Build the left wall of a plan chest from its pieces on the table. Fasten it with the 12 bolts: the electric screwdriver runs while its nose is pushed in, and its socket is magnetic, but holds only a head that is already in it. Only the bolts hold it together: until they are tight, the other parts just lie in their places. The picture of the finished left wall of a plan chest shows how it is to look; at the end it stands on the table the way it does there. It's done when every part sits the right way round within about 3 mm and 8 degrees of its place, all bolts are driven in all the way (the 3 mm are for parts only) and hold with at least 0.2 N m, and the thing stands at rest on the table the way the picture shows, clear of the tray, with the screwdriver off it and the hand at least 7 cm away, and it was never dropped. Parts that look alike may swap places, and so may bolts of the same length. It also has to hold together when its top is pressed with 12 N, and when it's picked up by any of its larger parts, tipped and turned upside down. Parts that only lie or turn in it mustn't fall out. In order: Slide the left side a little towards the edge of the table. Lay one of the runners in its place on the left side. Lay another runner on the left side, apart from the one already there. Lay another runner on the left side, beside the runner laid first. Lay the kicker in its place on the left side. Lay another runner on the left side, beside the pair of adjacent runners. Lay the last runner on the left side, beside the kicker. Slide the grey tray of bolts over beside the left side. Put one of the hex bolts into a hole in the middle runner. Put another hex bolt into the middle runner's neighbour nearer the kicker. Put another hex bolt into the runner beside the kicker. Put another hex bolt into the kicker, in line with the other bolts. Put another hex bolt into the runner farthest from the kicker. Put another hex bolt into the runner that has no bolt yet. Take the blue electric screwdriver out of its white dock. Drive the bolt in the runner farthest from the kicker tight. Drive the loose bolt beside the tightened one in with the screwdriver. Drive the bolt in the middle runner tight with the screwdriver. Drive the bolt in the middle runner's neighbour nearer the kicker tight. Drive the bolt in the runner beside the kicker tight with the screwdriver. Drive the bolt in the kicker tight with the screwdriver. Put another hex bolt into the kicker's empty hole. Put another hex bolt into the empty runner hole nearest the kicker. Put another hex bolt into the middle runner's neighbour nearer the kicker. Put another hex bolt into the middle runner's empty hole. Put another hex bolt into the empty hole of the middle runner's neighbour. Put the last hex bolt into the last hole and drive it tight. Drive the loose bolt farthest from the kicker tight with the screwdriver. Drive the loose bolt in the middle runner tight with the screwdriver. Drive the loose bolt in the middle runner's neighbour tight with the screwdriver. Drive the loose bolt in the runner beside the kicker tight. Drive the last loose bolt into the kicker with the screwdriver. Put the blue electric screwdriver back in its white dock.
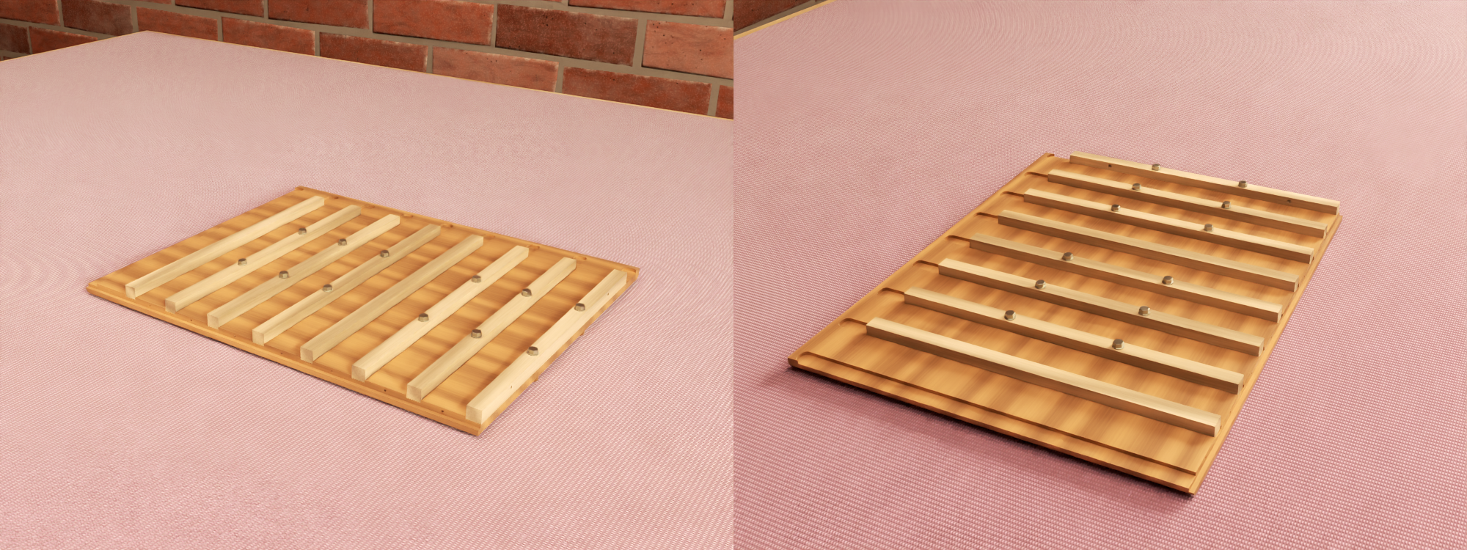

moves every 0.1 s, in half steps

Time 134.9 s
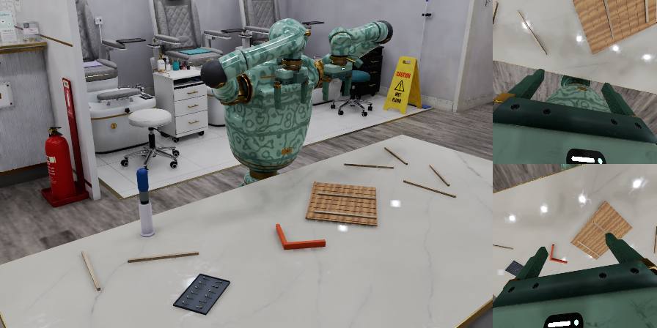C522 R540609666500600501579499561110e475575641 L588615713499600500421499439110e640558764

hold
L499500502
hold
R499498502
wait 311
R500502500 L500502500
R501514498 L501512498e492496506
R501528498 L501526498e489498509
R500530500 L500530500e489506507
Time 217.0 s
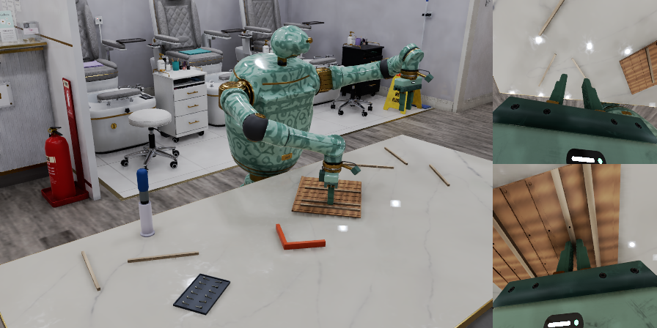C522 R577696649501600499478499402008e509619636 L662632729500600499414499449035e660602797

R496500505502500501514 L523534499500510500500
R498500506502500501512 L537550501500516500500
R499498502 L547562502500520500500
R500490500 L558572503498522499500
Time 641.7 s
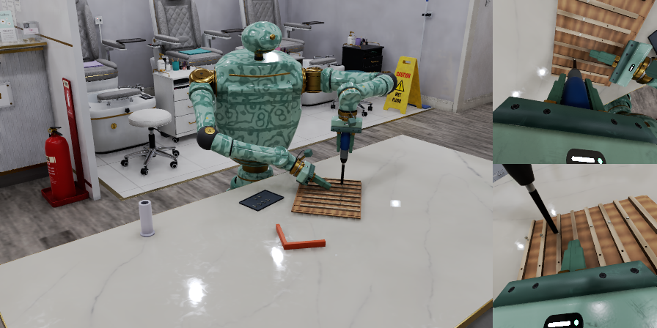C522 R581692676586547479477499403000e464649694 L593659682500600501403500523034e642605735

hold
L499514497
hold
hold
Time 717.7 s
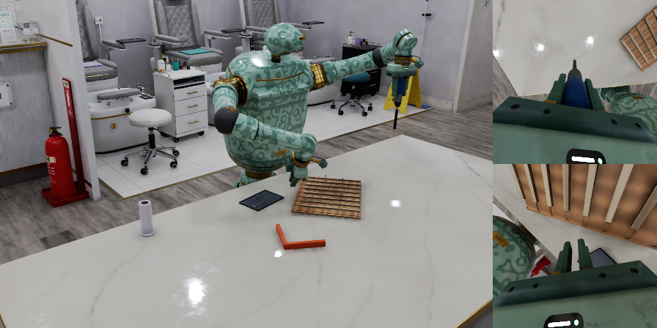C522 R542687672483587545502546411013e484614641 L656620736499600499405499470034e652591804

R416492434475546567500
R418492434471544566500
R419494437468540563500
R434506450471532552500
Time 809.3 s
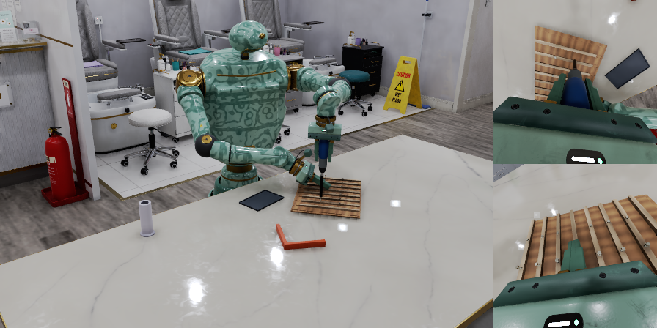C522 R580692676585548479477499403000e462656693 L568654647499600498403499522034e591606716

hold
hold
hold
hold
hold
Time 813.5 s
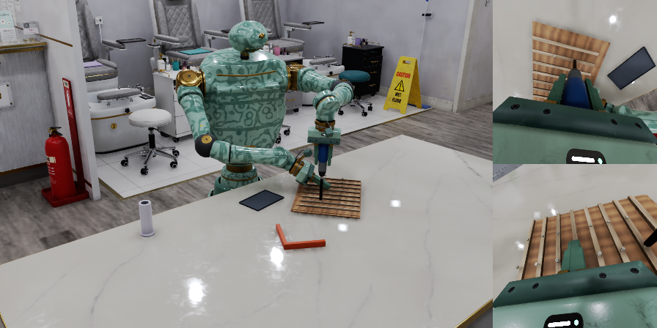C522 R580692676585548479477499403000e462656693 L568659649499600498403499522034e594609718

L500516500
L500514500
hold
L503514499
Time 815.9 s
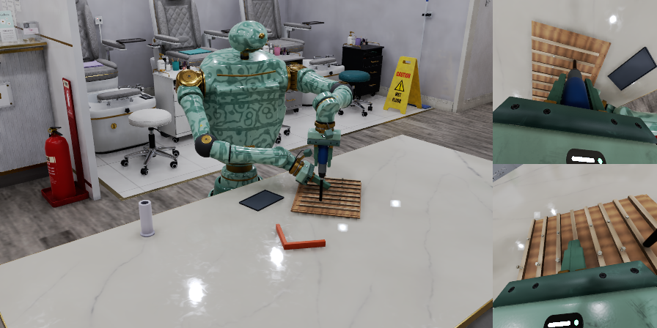C522 R580692676585548479477499403000e462656693 L568660649499600498402500522034e594611718

L500516500
hold
L502516501
hold
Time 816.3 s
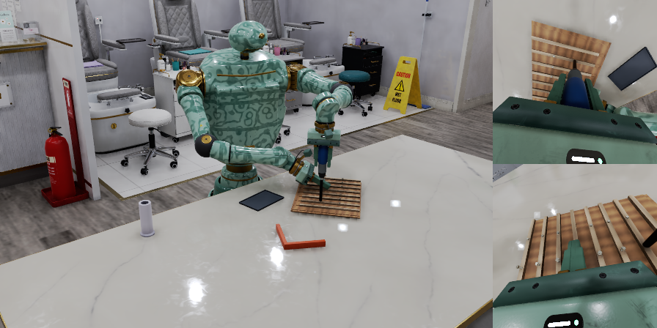C522 R580692676585548479477499403000e462656693 L568661650499600498402500522034e594611718

hold
L501516498
L501518498
hold
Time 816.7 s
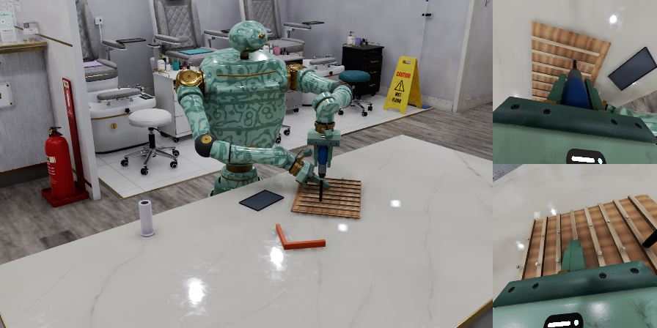C522 R580692676585548479477499403000e462656693 L568661649499600498402500522034e594611718

hold
hold
L502516501
hold
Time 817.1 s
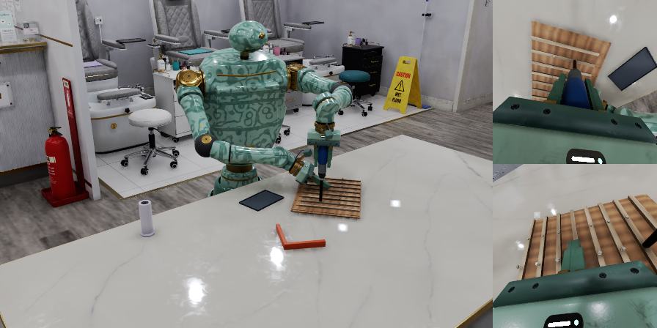C522 R580692676585548479477499403000e462656693 L568661649499600498402500522034e594612718

hold
L501518498
hold
hold
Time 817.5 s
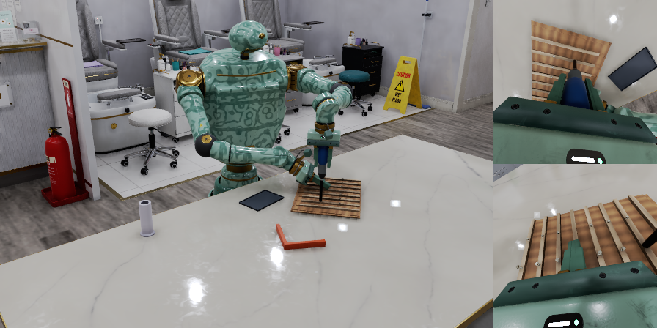C522 R580692676585548479477499403000e462656693 L568661649499600498402500522034e594612718

hold
hold
L502516501
hold
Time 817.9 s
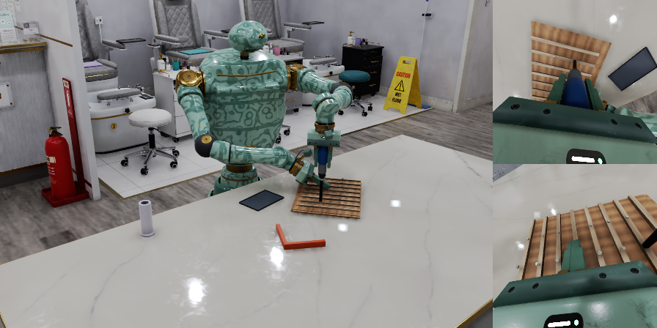C522 R580692676585548479477499403000e462656693 L568661649499600498402500522034e594612718

hold
L501518498
hold
hold
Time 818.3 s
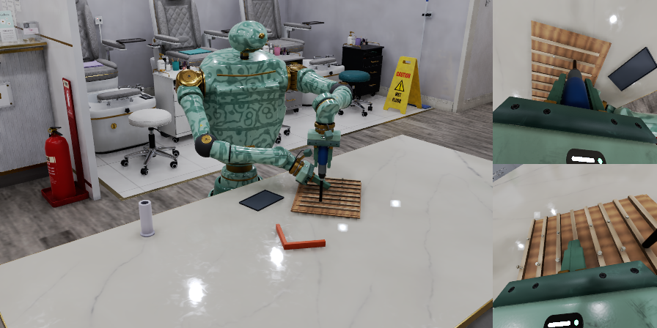C522 R580692676585548479477499403000e462656693 L568661649499600498402500522034e594612718

L502518501
hold
hold
hold
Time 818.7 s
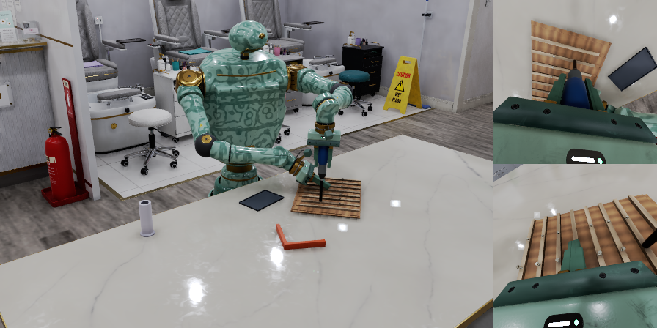C522 R580692676585548479477499403000e462656693 L568661649499600498402500522034e594612718

hold
hold
hold
hold
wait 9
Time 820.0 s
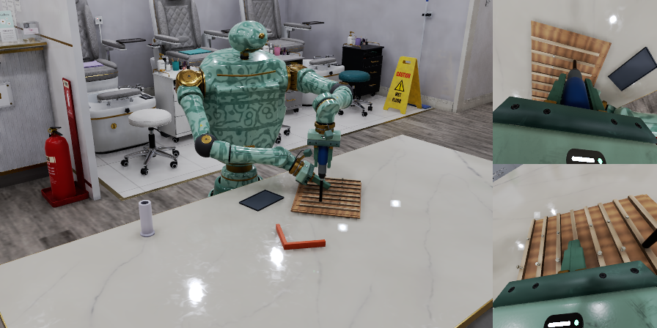C522 R580692676585548479477499403000e462656693 L568661649499600498402500522034e594612718

hold
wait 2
L501514498
L499500497
L500486500
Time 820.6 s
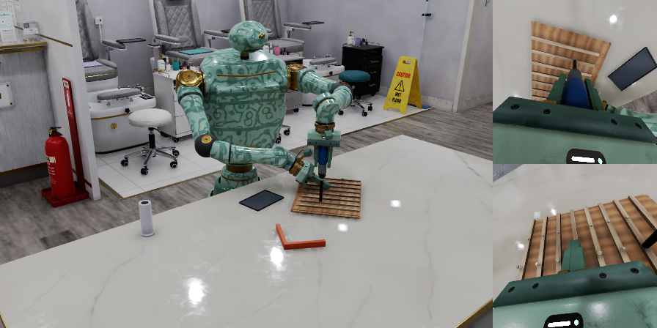C522 R580692676585548480477499403000e462656693 L568661649499600498402500522034e594611717

L503474509
L506466521
L509476537
L512494542
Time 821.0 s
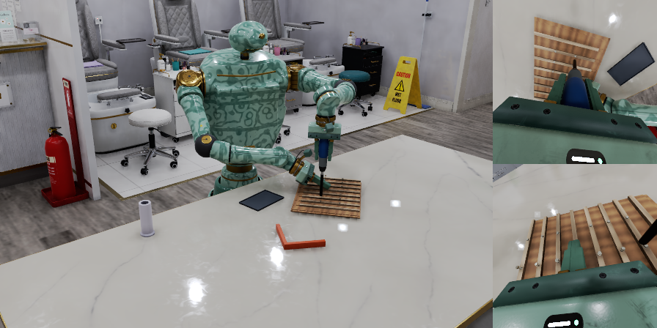C522 R580692676585548479477499403000e462656693 L569656654499600498403499522034e599609721

L511508531
L505512516
L502508507502500501500
hold
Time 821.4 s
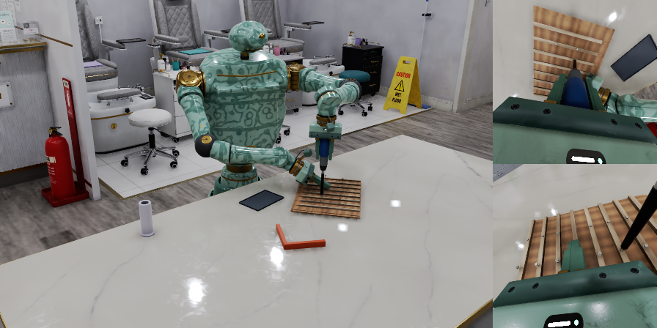C522 R580692676585548480477499403000e462656693 L570657658499600498403499522034e603610724

hold
hold
hold
hold
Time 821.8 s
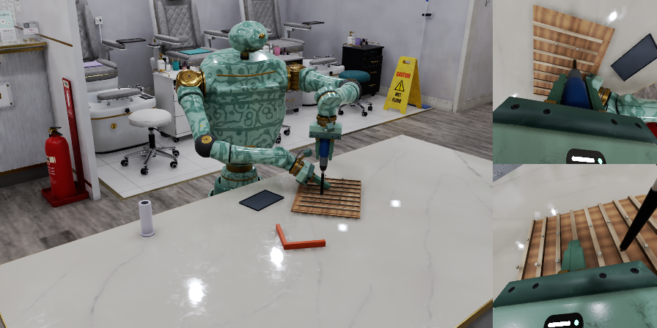C522 R580692676585548480477499403000e462656693 L570657658499600499403499522034e603610724

hold
hold
hold
hold
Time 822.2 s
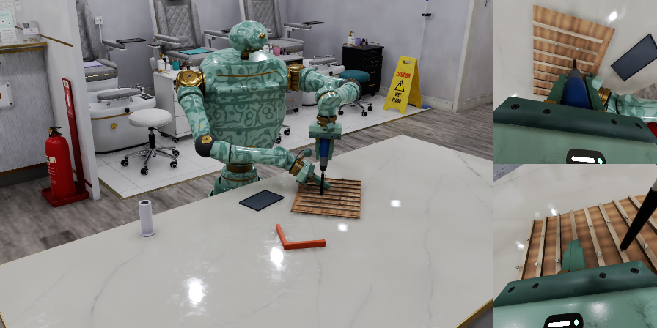C522 R580692676585548479477499403000e462656693 L570657658499600499403499522034e603610724

hold
L501500498
L501502498
L498506499
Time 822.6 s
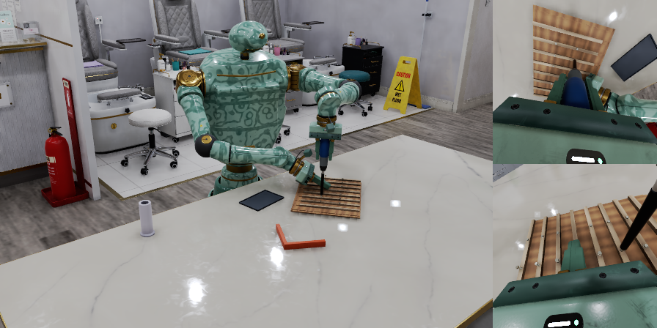C522 R580692676585548480477499403000e462656693 L570658658499600499403499522034e603610723

L500510500
L500512500
L500516500
L501518498
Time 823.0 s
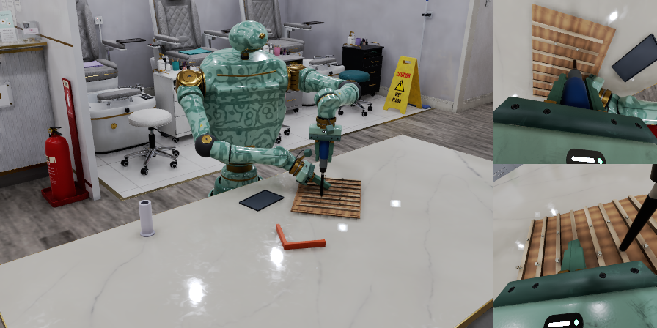C522 R580692676585548479477499403000e462656693 L570659658499600499403499522034e603611723

L501516498
hold
hold
L501516498
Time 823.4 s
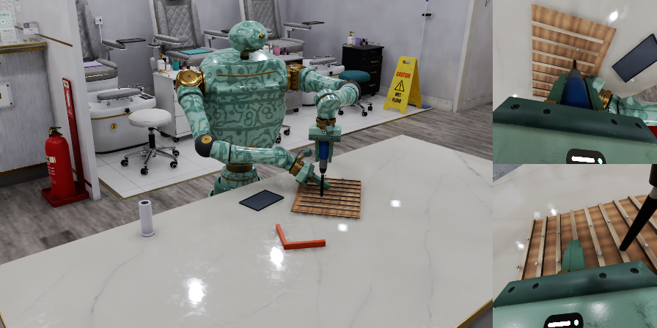C522 R580692676585548479477499403000e462656693 L570660658499600499403499522034e603611723

hold
hold
hold
hold
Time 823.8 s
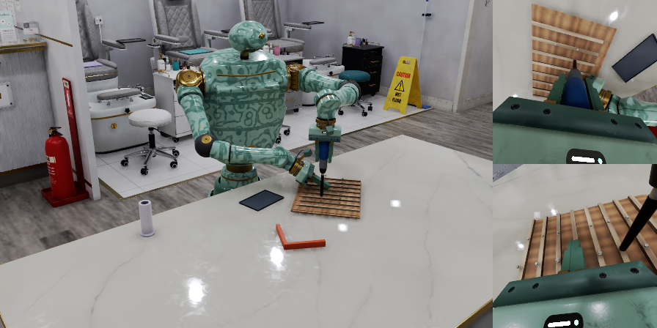C522 R580692676585548479477499403000e462656693 L570660658499600499403500522034e603611723

L500516500
hold
hold
hold
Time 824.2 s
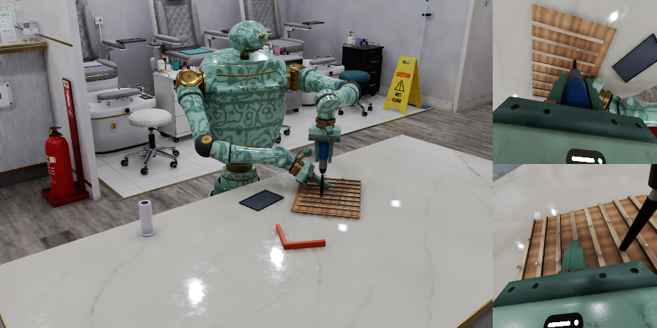C522 R580692676585548479477499403000e462656693 L570660658499600498403500522034e603611723

hold
hold
Le501496503
L501516498
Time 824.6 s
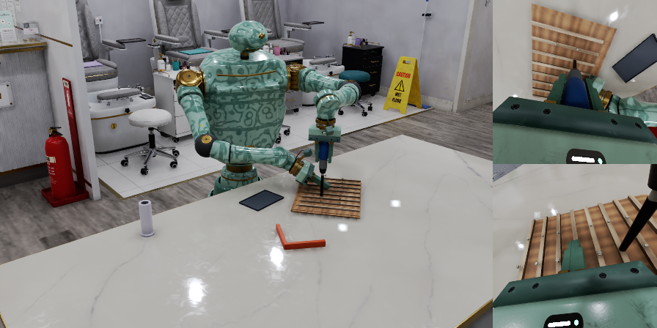C522 R580692676585548479477499403000e462656693 L570660658499600498403500522034e603610723

hold
L501516498
hold
hold
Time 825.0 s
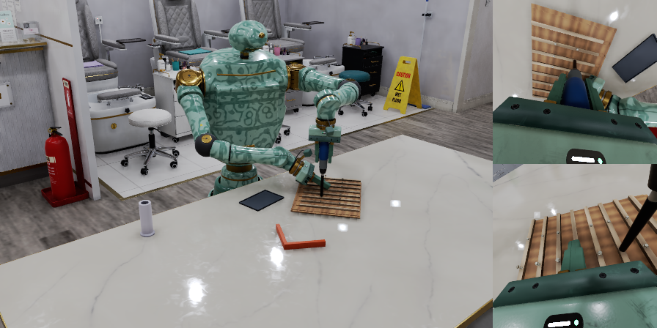C522 R580692676585548479477499403000e462655694 L570660658499600499403500522034e603610723

hold
L501516498
hold
hold
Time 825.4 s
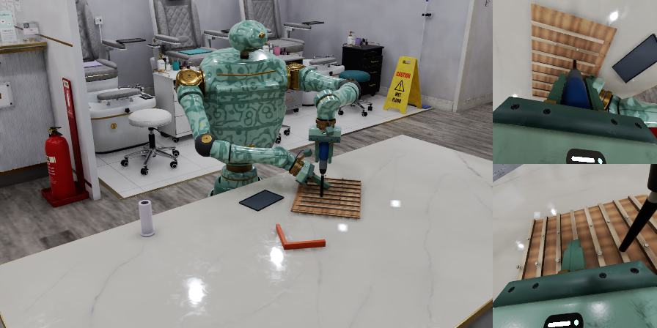C522 R580692676585548479477499403000e462655694 L570660658499600499403500522034e603610723

hold
L500516500
hold
L501516498
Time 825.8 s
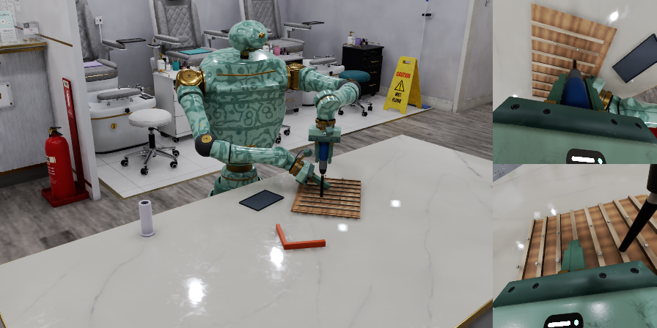C522 R580692676585548479477499403000e462655694 L570661658499600498403500522034e603610723

hold
L501516498
hold
hold
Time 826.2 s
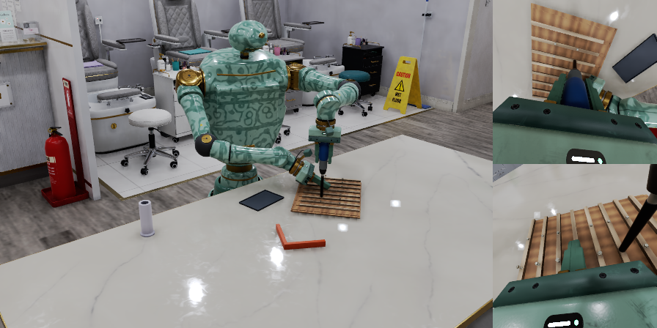C522 R580692676585548479477499403000e462655694 L570661658499600499403500522034e603610723

hold
L501516498
hold
hold
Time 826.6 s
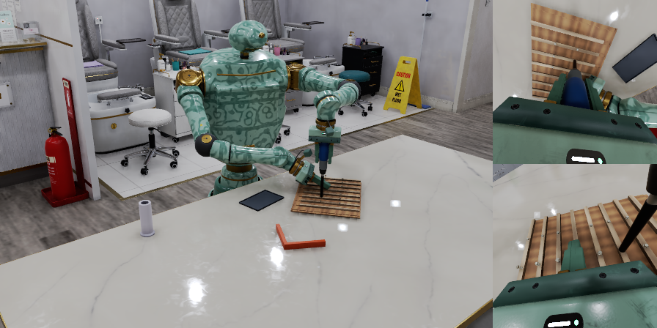C522 R580692676585548479477499403000e462655694 L570661658499600499403500522034e603610723

L500516500
hold
L501516498
L501516498
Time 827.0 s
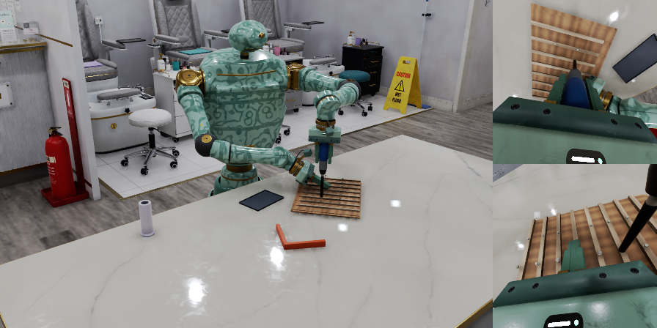C522 R580692676585548479477499403000e462655694 L570661658499600499403500522034e603610723

hold
hold
hold
L501516498
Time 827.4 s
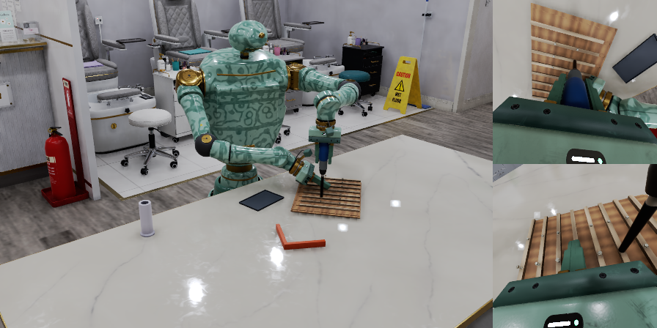C522 R580692676585548479477499403000e462655694 L570661658499600499402499522034e603610723

hold
hold
hold
hold
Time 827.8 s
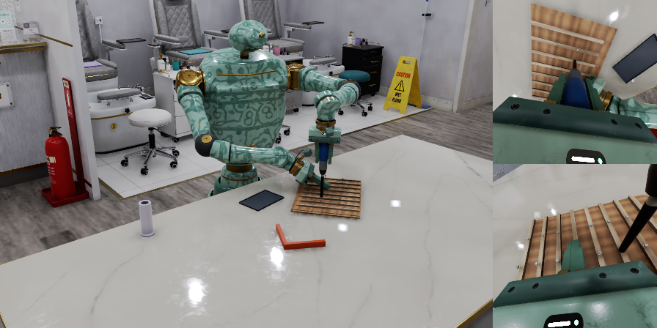C522 R580692676585548479477499403000e462655694 L570661658499600499403500522034e603610723

hold
hold
hold
hold
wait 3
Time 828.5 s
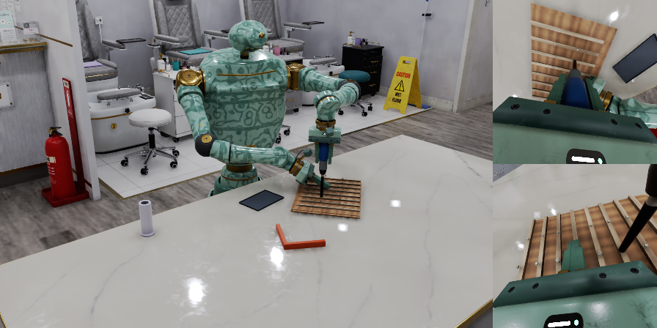C522 R580692676585548479477499403000e462655694 L570661658499600499403500522034e603610723

hold
hold
hold
hold
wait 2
